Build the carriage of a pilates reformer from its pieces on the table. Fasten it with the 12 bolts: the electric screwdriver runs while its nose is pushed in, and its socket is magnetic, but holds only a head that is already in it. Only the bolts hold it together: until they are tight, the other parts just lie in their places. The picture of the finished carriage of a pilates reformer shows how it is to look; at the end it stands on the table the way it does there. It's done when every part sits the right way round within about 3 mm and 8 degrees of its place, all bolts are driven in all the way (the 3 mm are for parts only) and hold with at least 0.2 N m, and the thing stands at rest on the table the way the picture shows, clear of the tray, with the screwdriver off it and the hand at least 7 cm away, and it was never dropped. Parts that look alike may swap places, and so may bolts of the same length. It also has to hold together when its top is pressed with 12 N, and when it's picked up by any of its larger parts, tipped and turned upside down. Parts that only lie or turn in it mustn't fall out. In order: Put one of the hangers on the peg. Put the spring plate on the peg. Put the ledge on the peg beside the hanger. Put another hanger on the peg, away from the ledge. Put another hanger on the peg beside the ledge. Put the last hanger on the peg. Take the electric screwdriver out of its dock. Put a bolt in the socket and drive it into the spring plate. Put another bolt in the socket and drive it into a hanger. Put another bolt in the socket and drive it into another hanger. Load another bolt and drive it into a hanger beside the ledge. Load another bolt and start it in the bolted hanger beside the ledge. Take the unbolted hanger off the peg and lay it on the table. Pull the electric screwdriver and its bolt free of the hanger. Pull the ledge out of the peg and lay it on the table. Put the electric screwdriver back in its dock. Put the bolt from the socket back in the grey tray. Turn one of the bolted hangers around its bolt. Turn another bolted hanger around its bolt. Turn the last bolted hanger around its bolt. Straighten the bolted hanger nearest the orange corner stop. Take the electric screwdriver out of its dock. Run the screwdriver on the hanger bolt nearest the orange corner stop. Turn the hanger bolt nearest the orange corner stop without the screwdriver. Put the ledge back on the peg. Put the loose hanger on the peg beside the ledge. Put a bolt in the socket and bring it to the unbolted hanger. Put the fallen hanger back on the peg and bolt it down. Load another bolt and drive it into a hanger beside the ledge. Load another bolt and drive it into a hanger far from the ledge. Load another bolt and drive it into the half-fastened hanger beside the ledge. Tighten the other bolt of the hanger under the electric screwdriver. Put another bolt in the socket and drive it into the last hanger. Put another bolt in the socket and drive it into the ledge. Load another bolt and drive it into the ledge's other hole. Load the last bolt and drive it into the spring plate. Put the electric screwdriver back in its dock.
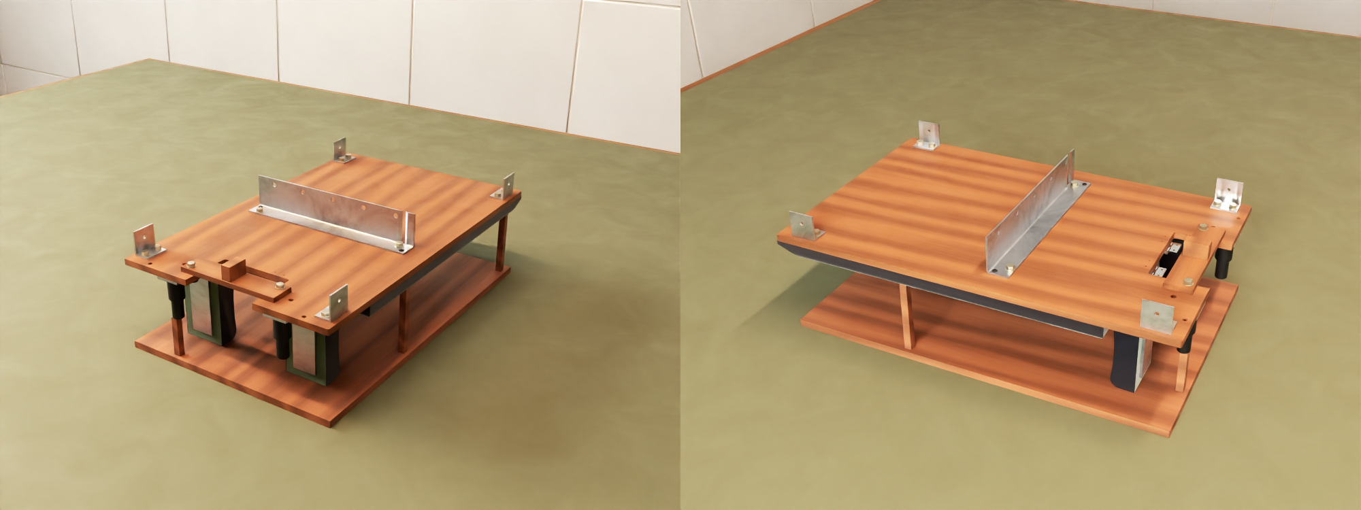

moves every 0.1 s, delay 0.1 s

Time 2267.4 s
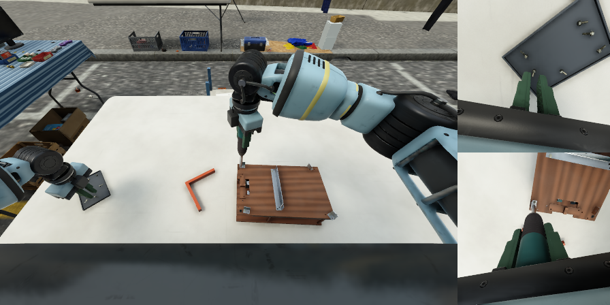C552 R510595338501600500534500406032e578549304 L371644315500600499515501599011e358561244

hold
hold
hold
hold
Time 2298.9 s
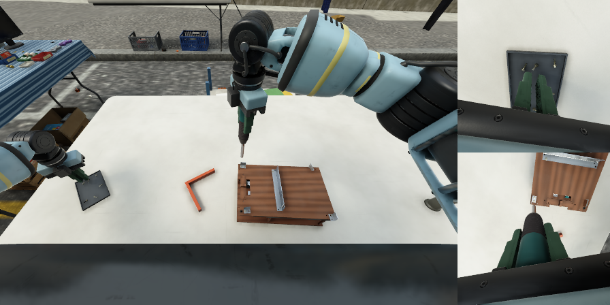C552 R510580337501600500531500405032e578538304 L355644330500600499587500549009e364567257

hold
hold
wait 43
L500500500500500500505
L500500500501501500500
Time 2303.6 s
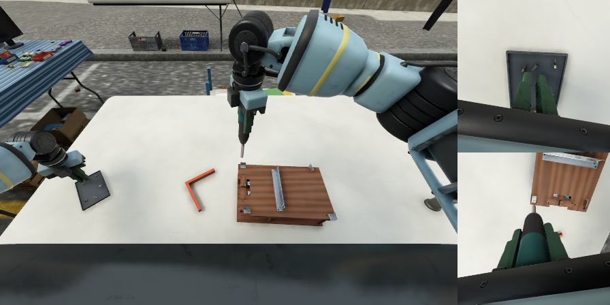C552 R510580337501600500531500405032e578538304 L355644331500600499587500549014e364567257

L499501501501502501500
L499501502502505501497
L499502504504508501500
L498503505507511502500
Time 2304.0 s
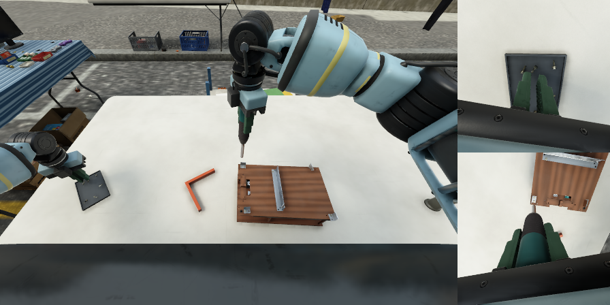C552 R510580337501600500531500405032e578538304 L355645331499600503590500543011e364567256

L498503506508513503500
L498503505508514504500
L498503506508514504500
L498504504506510503500
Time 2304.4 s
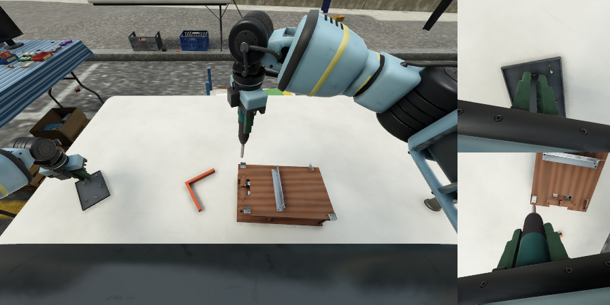C552 R510580337501600500531500405032e578538304 L354646334496599515597501524011e362567253

L499505502503505502500
L500506501501502501500
L500506501
L500504500
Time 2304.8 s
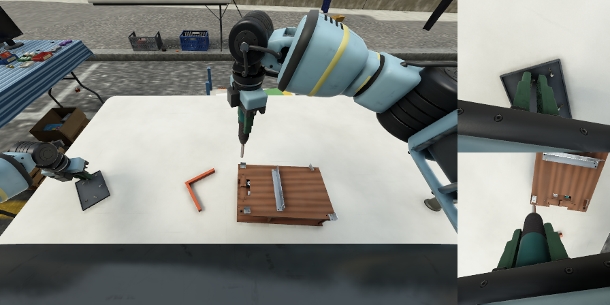C552 R510580337501600500531500405032e578538304 L353648335495598518598502519011e362568252

L499502499
L499501499
L500501500
L500502500
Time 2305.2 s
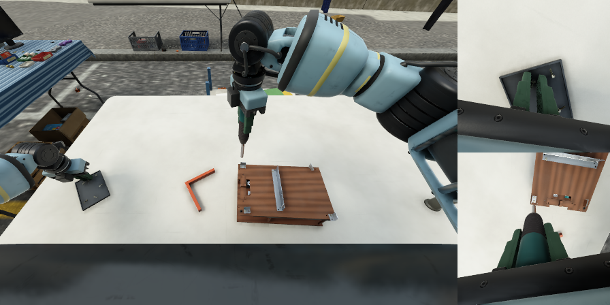C552 R510580337501600500531500405032e578538304 L353649335495598518598502519011e363568252

hold
L500501500
L500501500
L500501500
L500501500
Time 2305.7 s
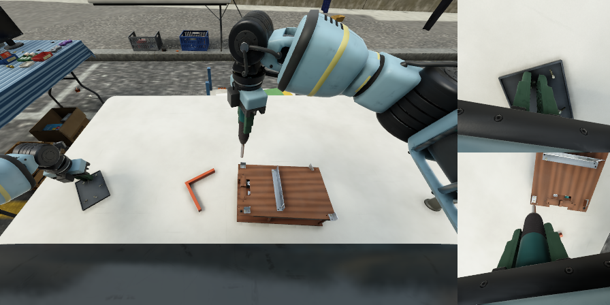C552 R510580337501600500531500405032e578538304 L353650335495598518598502519011e363568253

L500502500
hold
L500500500500500500497
hold
L501500500500500500497
L500500500
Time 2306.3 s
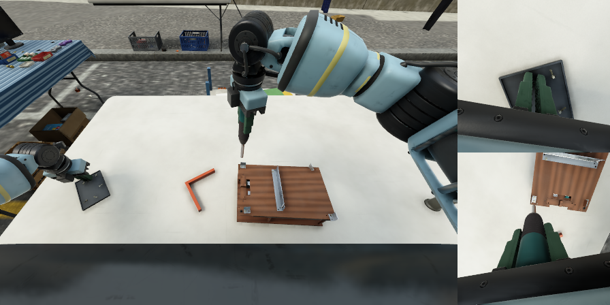C552 R510580337501600500531500405032e578538304 L353650335494598518598502519006e363568253

hold
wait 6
L500498500
L500496500
L501495499
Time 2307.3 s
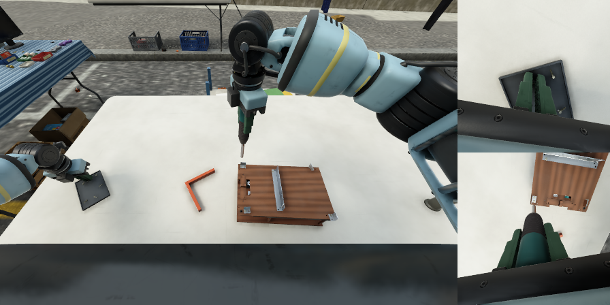C552 R510580337501600500531500405032e578538304 L353649335494598518598502519006e363568252

L503495498
L505496497
L507498497
L506500497
